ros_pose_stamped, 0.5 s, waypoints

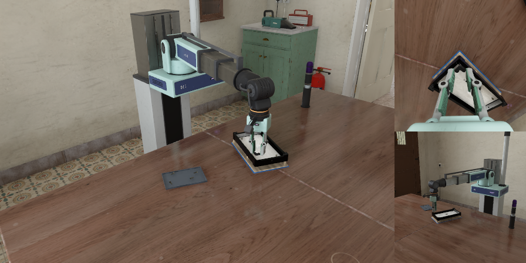R 724 -153 81, 0 0 -100, -91 -41 0, 25. Base. Camera 1399 -908 658, -72 53 -44, 61 79 -5
pose: {position: {x: 0.7244, y: -0.1532, z: 0.0815}, orientation: {x: 0.840, y: -0.542, z: 0.000, w: 0.000}}
gripper: {position: 0.0245}
base: {forward: 0.0000, left: 0.0000, turn_left: 0.000}

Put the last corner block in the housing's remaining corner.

pose: {position: {x: 0.7248, y: -0.1519, z: 0.0676}, orientation: {x: 0.828, y: -0.561, z: 0.000, w: 0.000}}
gripper: {position: 0.0000}
